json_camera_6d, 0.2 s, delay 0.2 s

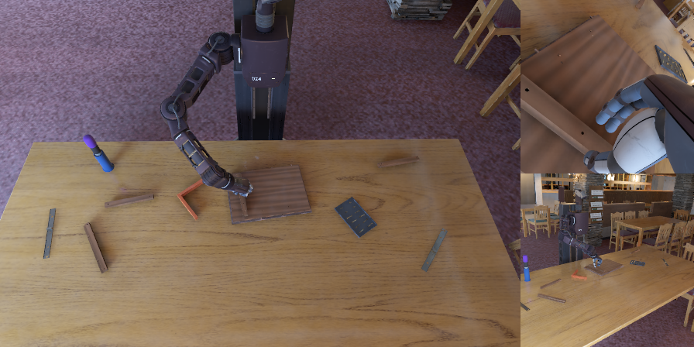R -73 72 1286, 0 52 85, 99 -14 9, 28, tips 12 19 104, 20 59 105, 6 58 105, -8 34 54, -18 33 48. Base. Camera 1180, 2 -52 -85
{"arm": {"position": [-0.073, 0.072, 1.286], "rotation": [-0.169, -0.841, 0.515, 0.986, -0.143, 0.091], "gripper": 0.028, "thumb": [0.012, 0.019, 0.104], "index": [0.020, 0.059, 0.105], "middle": [0.006, 0.058, 0.105], "ring": [-0.008, 0.034, 0.054], "little": [-0.018, 0.033, 0.048]}, "base": [0.000, 0.000, 0.000]}

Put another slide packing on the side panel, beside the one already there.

{"arm": {"position": [-0.073, 0.060, 1.266], "rotation": [-0.170, -0.841, 0.514, 0.986, -0.143, 0.091], "gripper": 0.027, "thumb": [0.012, 0.019, 0.104], "index": [0.020, 0.059, 0.105], "middle": [0.006, 0.059, 0.105], "ring": [-0.008, 0.034, 0.055], "little": [-0.018, 0.033, 0.049]}, "base": [0.000, 0.000, 0.000]}
